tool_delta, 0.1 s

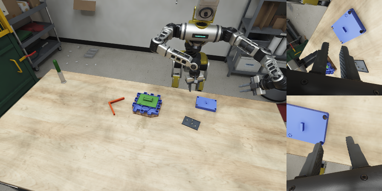R 358 821 881, 15 99 -5, -98 15 -11, 42. L 631 738 795, -48 72 50, 12 62 -78, 21. Base. Camera 983, 0 71 71, 100 0 0

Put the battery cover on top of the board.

R508458505502502468500 L500500500 B500500500
